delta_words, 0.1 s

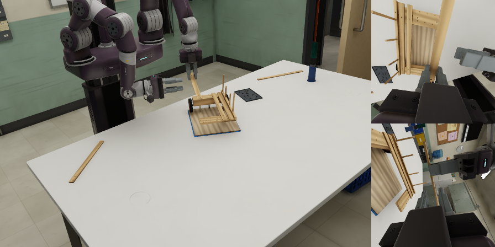R -70 565 1432, 99 0 11, 0 -100 -1, 28. L -14 554 1488, 0 100 -1, -99 0 -11, 18. Base. Camera 794, -4 47 88, 100 8 0

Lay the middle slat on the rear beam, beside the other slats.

R left 1 down 5 away 1 tipaway 0 L left 1 down 8 away 1 tipaway 0 close 3
